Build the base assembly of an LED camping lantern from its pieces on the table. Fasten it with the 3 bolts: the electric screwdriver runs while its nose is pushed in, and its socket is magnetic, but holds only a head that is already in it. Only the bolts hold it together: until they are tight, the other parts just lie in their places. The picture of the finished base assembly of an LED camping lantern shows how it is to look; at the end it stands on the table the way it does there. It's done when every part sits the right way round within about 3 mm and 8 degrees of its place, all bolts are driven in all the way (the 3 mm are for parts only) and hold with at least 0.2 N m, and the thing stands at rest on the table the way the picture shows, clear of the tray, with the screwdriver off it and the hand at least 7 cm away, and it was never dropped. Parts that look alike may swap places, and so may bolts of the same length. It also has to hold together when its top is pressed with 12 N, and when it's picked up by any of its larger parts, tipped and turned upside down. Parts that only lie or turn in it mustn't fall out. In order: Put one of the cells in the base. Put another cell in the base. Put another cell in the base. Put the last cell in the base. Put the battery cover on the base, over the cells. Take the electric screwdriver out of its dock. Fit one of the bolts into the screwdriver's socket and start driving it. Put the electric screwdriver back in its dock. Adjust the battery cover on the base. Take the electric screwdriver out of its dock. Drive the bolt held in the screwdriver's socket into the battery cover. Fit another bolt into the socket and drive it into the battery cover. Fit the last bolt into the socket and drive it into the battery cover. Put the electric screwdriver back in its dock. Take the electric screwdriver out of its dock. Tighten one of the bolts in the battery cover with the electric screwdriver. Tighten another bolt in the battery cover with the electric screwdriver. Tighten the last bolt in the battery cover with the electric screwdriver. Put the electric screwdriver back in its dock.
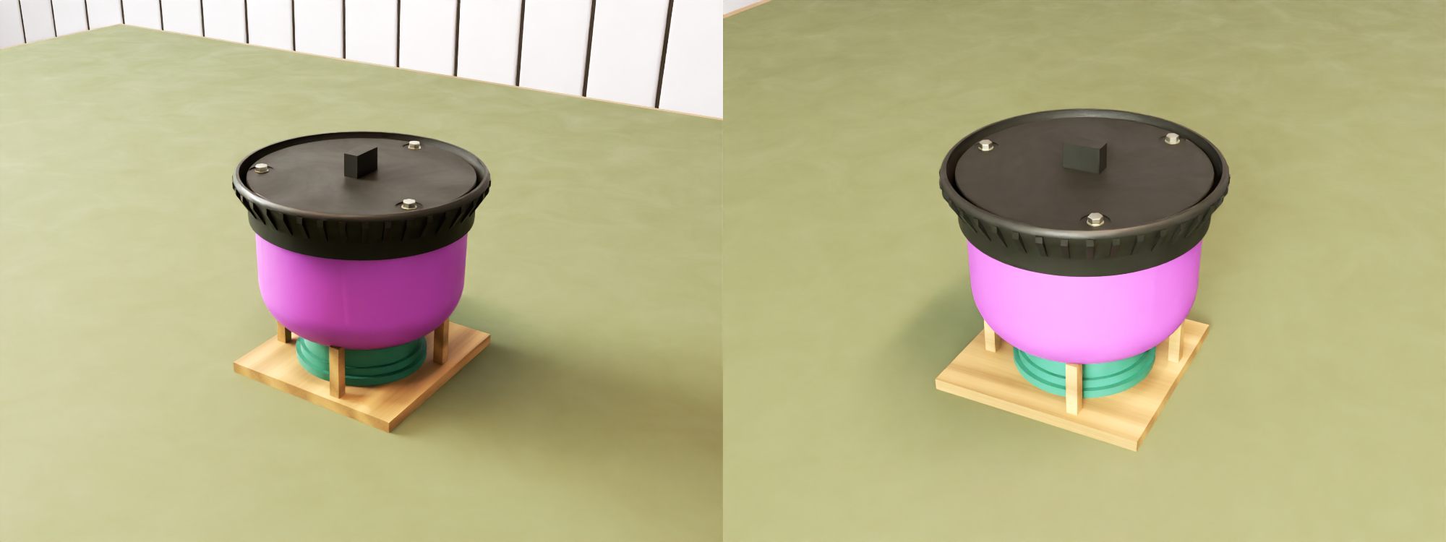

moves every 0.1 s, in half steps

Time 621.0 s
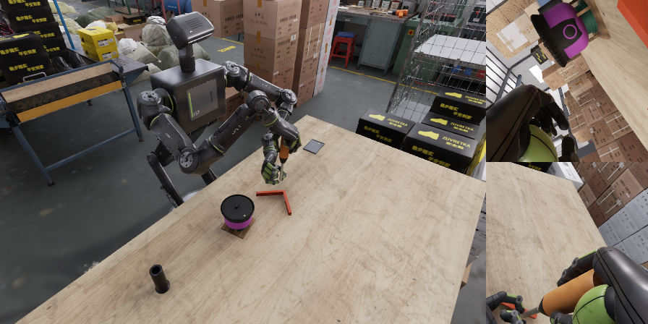C539 R536646446500600501600500500028t515524624i524567625m506567625r490543556l479541551e456645429 L537686445561514422579502561002t517465606i518440608m506456574r490459565l478461558e552657565

R499486503 Lr500501501l501500501
R498482501e496478491
R498482501
R498486501
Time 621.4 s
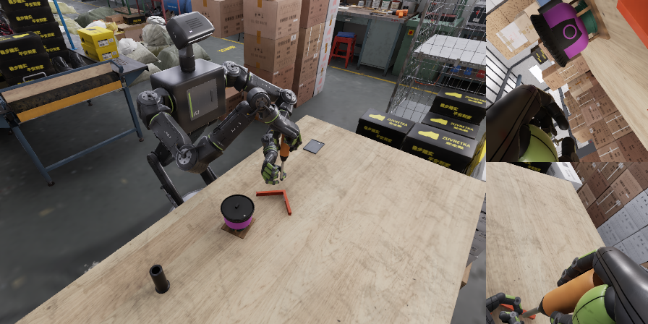C539 R537643446500600501600500500028t515524624i524567625m506567625r490543556l479541551e455641427 L537686445561514422579502561002t517465606i518440608m506456574r490460566l479461559e552657565

hold
hold
hold
hold
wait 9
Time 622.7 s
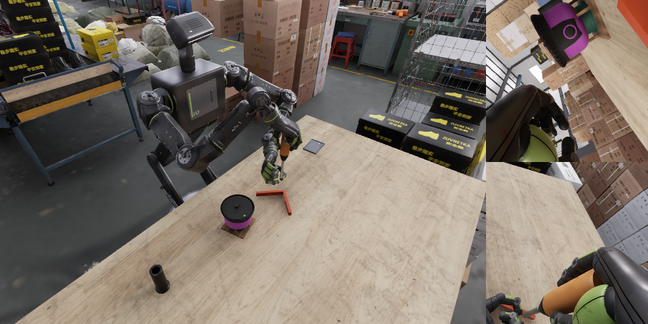C539 R537643446500600501600500500028t515524624i524567625m506567625r490543556l479541551e455641427 L537686445561514422579502561002t517465606i518440608m506456574r490460566l479461559e552657565

hold
hold
hold
hold
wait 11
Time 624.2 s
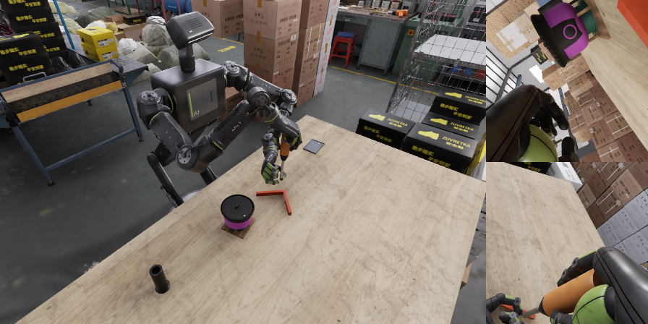C539 R537643446500600501600500500028t515524624i524567625m506567625r490543556l479541551e455641427 L537686445561514422579502561002t517465606i518440608m506456574r490460566l479461559e552657565

hold
hold
Rt501521494
R494494500
R480488493501498497500
